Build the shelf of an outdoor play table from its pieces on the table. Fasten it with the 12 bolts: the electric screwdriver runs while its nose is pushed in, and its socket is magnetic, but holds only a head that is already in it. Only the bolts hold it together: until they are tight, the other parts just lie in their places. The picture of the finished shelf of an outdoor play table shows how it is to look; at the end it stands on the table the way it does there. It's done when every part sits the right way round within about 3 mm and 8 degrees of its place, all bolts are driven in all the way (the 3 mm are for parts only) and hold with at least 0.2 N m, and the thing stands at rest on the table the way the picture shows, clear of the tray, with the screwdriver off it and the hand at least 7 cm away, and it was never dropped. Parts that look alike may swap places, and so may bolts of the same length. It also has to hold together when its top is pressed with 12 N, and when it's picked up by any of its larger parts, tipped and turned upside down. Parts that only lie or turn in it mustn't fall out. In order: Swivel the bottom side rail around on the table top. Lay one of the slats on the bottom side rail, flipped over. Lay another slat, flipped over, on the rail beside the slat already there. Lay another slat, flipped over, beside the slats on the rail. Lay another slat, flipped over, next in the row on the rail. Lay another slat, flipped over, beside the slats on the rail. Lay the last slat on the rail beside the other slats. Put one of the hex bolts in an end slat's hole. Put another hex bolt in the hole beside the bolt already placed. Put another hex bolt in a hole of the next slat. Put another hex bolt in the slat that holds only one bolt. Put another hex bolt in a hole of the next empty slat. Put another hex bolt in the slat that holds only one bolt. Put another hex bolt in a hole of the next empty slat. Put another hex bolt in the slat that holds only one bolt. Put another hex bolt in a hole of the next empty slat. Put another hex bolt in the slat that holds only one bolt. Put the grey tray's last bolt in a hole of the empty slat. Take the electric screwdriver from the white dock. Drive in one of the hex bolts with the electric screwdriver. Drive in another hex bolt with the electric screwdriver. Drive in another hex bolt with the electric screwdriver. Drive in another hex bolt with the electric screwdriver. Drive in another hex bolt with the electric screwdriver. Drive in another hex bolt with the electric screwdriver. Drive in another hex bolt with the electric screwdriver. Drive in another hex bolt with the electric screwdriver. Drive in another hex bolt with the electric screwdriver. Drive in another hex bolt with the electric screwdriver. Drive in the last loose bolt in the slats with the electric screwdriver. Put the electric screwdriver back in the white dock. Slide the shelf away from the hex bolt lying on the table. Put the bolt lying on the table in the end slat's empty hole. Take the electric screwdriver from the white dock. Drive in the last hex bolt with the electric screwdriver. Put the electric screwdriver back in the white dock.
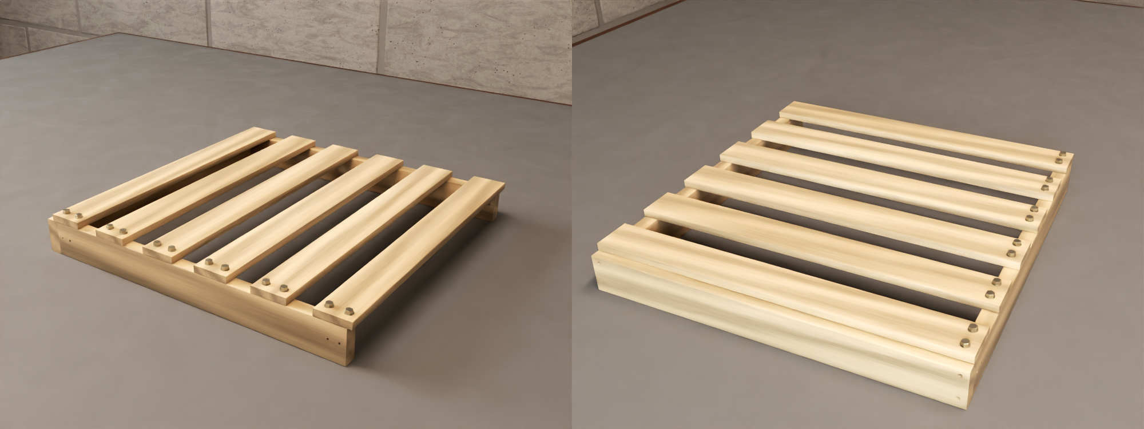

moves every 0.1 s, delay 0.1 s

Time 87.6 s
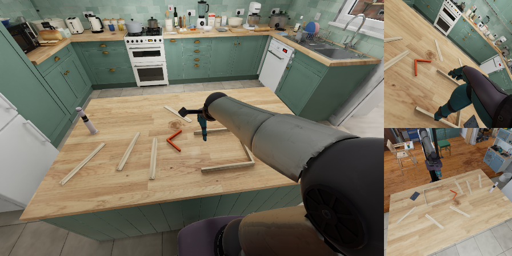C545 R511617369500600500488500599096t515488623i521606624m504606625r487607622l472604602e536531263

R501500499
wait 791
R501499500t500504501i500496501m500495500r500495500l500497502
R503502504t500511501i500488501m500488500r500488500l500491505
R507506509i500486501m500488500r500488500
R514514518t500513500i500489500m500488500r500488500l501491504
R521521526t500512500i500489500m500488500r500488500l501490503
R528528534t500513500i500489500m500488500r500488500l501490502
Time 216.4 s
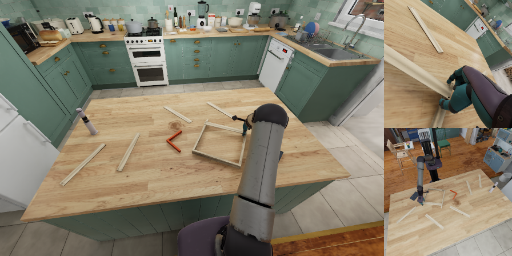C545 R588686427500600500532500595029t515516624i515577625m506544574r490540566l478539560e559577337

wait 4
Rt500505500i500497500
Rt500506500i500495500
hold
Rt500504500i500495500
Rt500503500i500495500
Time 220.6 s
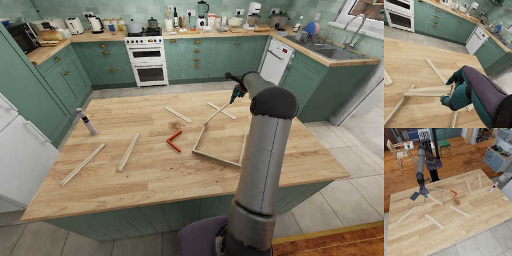C545 R553625439475596508532500595017t515524624i515567625m507545563r490542557l478541552e546555323

R451479516502500506500
R453483515502500506500
R464485511502500505500
R482485505
R505485497501500500500t501508498
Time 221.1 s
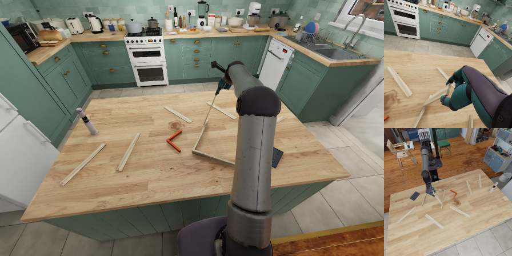C545 R533617446466594511532500595017t515524624i515567625m507545563r490542557l478541552e539556325

R528485490499500497500
R545488484498500494500
R554491482497500492500
R555495480496500490500
R555497480496500488500
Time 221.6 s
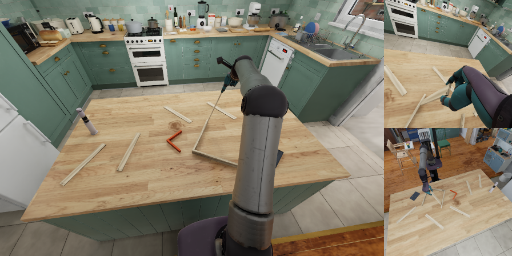C545 R548612441473596509532500595016t515525624i515567625m507545563r490542557l478541552e544553321

R556498479495500487500
R556499479495500487500
R555499479496500487500
R555499479496500487500
R552500480496500488500
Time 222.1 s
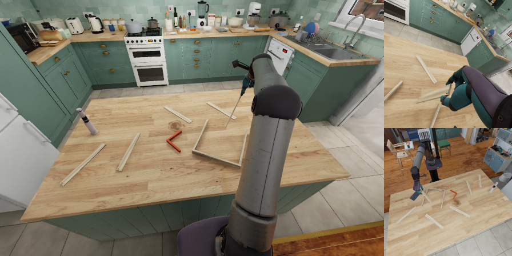C545 R574612432492600503532500595016t515525624i515567625m507545563r490542557l478541552e549551318

R549501482496500489500
R542502485497500491500
R535503487497500493500
R526502489498500494500
R519501492
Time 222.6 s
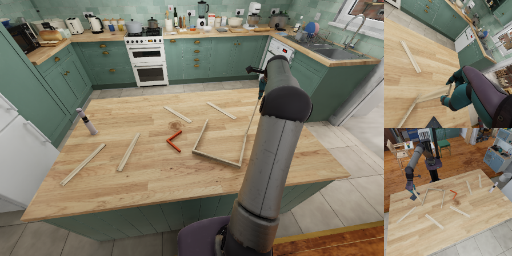C545 R593613426506600498532500595016t515525624i515567625m507545563r490542557l478541552e552552318

R511500495499500497500
hold
hold
hold
hold
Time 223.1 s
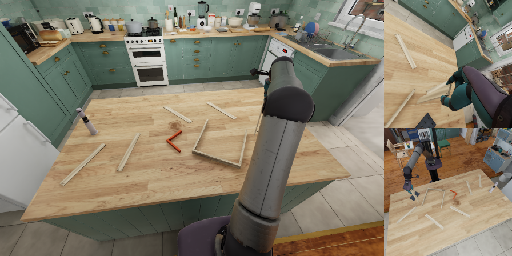C545 R598613424510599496532501595016t515525624i515567625m507545563r490542557l478541552e553552318

hold
hold
hold
hold
hold
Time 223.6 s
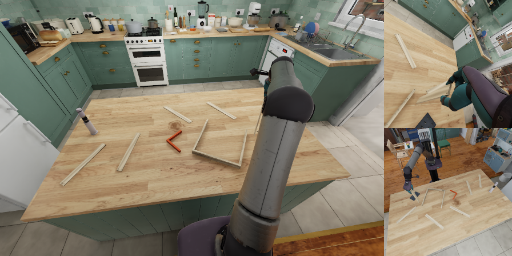C545 R598613424510599496532501595016t515525624i515567625m507545563r490542557l478541552e553552318

hold
hold
R500500498
R502502498
R503507498
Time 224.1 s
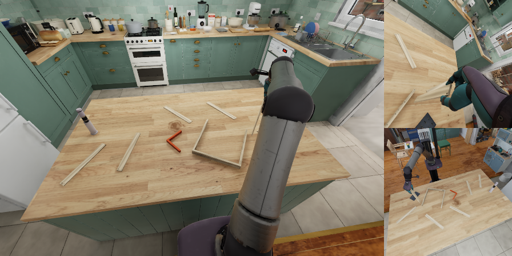C545 R598613424510599496532501595016t515525624i515567625m507545563r490542557l478541552e553552318

R504513498
R501518498
R496519500
R487516503
R477511507501500500500
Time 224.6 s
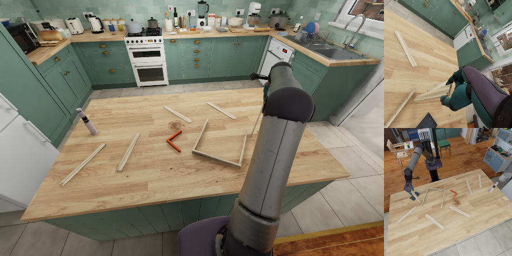C545 R598620424510599496532500595016t515525624i515567625m507545563r490542557l478541552e553553319

R467506510501500501500
R460504512
R455504513500500502500
R453506515501500502500
R452509516501500502500
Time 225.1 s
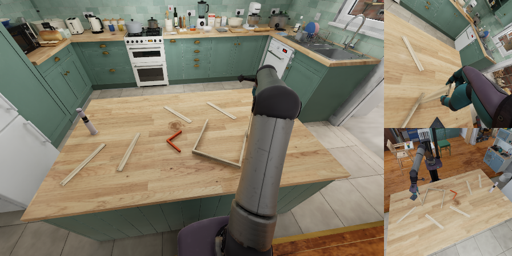C545 R585623428509600497532500595016t515525624i515567625m507545563r490542557l478541552e547553321

R452513516501500502500
R453516515501500502500
R454520514501500503500
R456523513
R459527513501500503500
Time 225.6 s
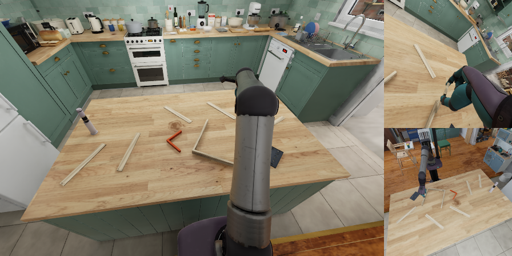C545 R562631436505600498532500595016t515525624i515567625m507545563r490542557l478541552e536557326

R461530512
R463533512501500502500
R465535511501500502500
R468538510501500502500
R471541509
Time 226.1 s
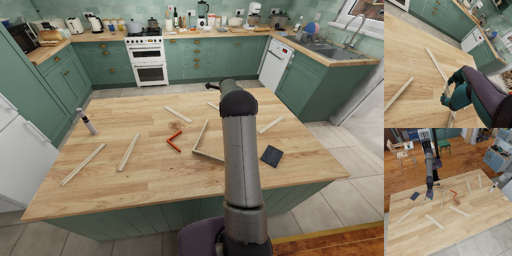C545 R544645442502600499532500595016t515525624i515567625m507545563r490542557l478541552e528565333

R473543508501499501500
R477543507
R480541506501500501500
R484538505
R488532503
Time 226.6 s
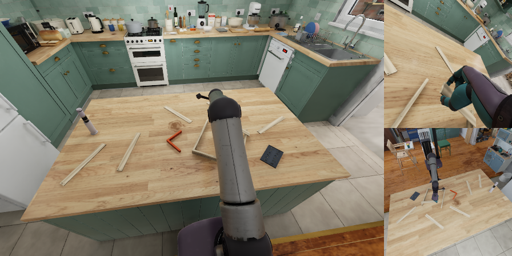C545 R533664446500600500532500595016t515525624i515567625m507545563r490542557l478541552e522575339

R492526502
R494521501
R495519501
R496518501
R497517501
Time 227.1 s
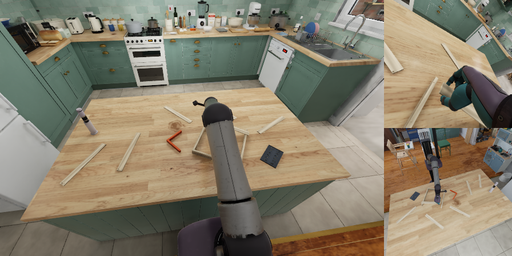C545 R530676447500600500532500595016t515525624i515567625m507545563r490542557l478541552e519582342

R498517500
R498517500
R498517500
R497515501
R496511501
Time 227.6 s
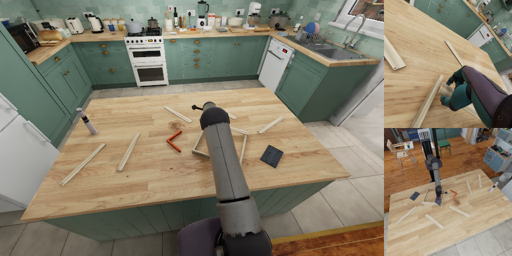C545 R528683447500600500532500595016t515525624i515567625m507545563r490542557l478541552e518587344

R496508501
R497503500
R498501500
hold
hold
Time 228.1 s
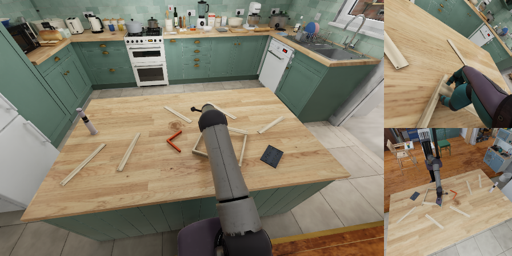C545 R527686448500600500532500595016t515525624i515567625m507545563r490542557l478541552e517589344

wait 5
Rt500507499i501494499
Rt500503500i500497500
Rt500499500i500501500
Rt500497500i500502500
Rt500496500i500504500
Rt500493500i500509500m500499504r500499502l500499502
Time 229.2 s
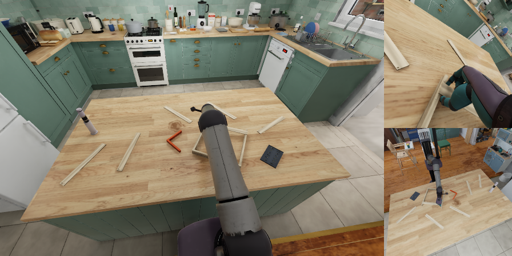C545 R527686448500600500532500595020t515522624i515570626m507545563r490542557l478541552e517590344

Ri500507500m500500506r500499504l500499504
Rm500500506l500499503
Rt500499500m500500506r501497504l501498503
Rm500499505r501498504l501498503
hold
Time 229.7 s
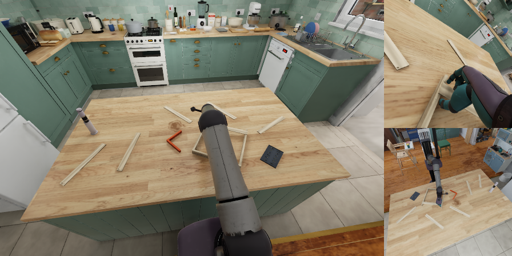C545 R527686448500600500532500595029t515516624i515577626m507544570r490540561l478540555e517590344

Rr500500502
Rm500500501l500500501
Rr499501501
Rl500501501
Rr500501501
Rl500501501
Rr500500501
R500498499
R501494499
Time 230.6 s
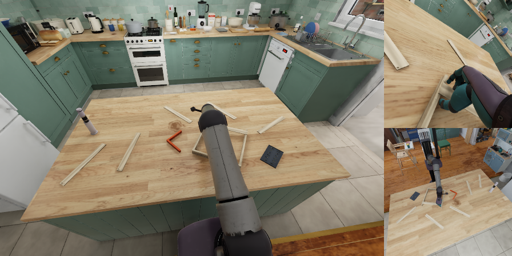C545 R527686448500600500532500595029t515516624i515577626m506543574r490540566l479539559e517590344

R503489498t500503500i500497500
R509485496t501509499i501491499m500500498r500500498l500500499
R518484493t501517497i501483497m500500497r500500497l501500497
R529486489t500499500i500502500m500500501r500500501l501500500
R540490486m500500502r500500502l500500501
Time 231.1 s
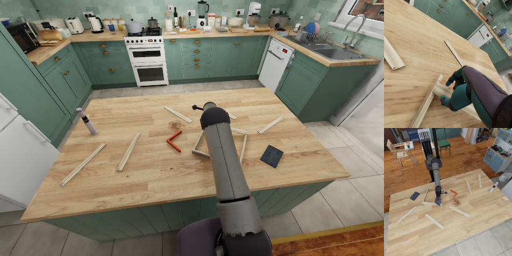C545 R532681446500600500532500595012t516528623i516566624m507543572r490540564l479539558e520584343

R548494483i499510501
R551497482l500500501
R549500482
R542500484
R531500487
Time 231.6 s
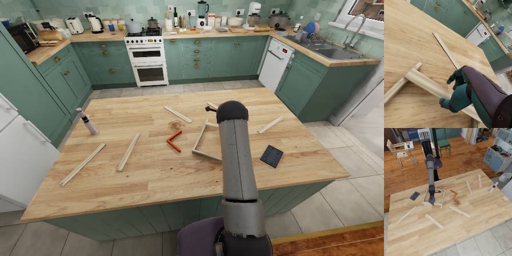C545 R551680440500600500532500595026t515519624i515575625m507543574r490540566l479539560e531578341

R519499492
hold
hold
R501499499
hold
hold
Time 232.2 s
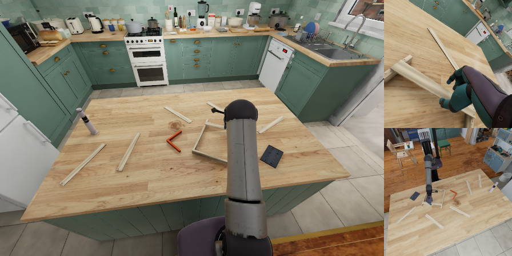C545 R558680438500600500532500595026t515519624i515576625m507543574r490540566l479539560e538576340

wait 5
R500500499
R500502499
R500505499
R500509499
R500512499
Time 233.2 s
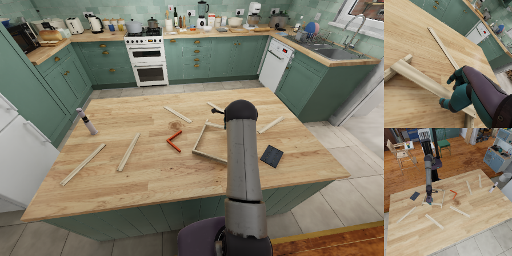C545 R558681438500600500532500595026t515519624i515576625m507543574r490540566l479539560e538576340

R501512499
R501511499
R501508499
R500505499
hold
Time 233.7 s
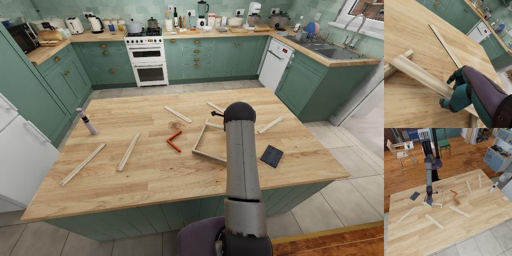C545 R558686437500600500532500595026t515519624i515576625m507543574r490540566l479539560e538580342

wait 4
Rt500502500
Rt500506500i500496500
hold
Ri500496500
Rt500504500i500496500
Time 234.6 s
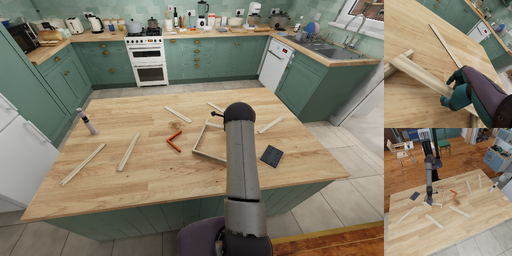C545 R558686437500600500532500595019t515524624i515572625m507543574r490540566l479539560e537580342

Ri500496500
Rt500504500i500496500
Rt500502500i500498500
Rt501506499i501494499m500500497r500500497l500500498
Rt501507498i501493498
Rt501509498i501491498m500500497r500500497l501500497
Rm500500497r500500497
Rm500500497r500500497l501501498
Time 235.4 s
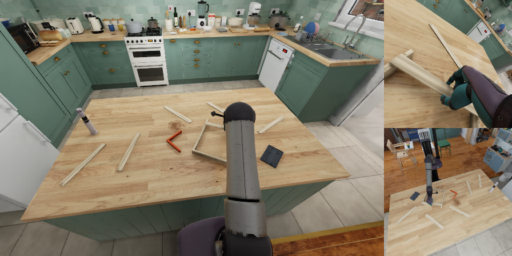C545 R558686437500600500532500595015t515526624i515569625m507543571r490540563l479539557e537580342

Rt500508498m500500497r500500497l500500498
Rm500500497r500500497l500500498
Rm500500497l500500498
Rm500500497r500501498l500501498
Rr500501498l500501498
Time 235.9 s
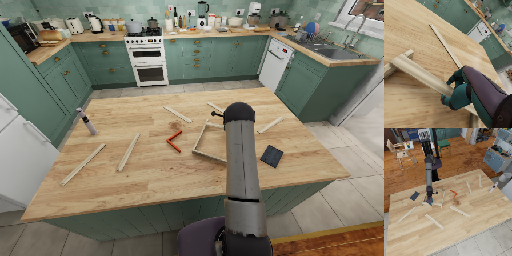C545 R558686437500600500532500595015t515526624i515569625m507544566r490540559l479540554e537580342

R501496502m500501498
R504489509500501500500r500501499l500501499
R507483516500502500500
R508479520500503500500r500501499
R507481517500503500500r499501499
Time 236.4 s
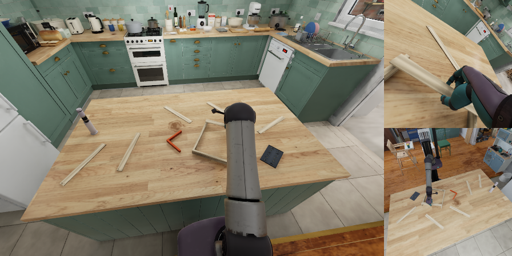C545 R559683441500600500534500594016t515526624i515569625m507545564r490541557l478541552e538581342

R504488510r499501499
hold
R500498500r500501500
hold
hold
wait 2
